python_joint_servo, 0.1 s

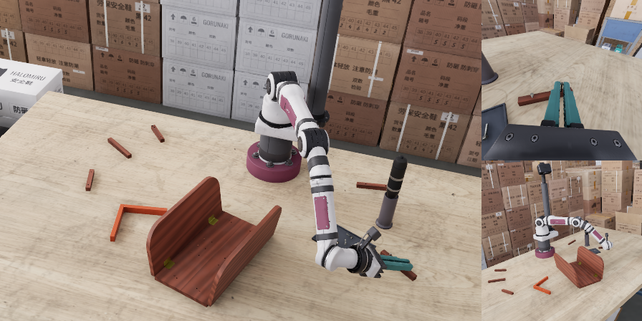R joints -26 83 52 43 96 16, 346 422 36, -50 80 -34, 85 53 0, 6. Camera 1606 226 1195, -79 -16 -59, -25 97 7
arm.servo_j([-0.455, 1.448, 0.914, 0.747, 1.668, 0.287])
arm.gripper.move(0.006)

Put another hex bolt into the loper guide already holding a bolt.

arm.servo_j([-0.456, 1.452, 0.905, 0.747, 1.669, 0.292])
arm.gripper.move(0.000)
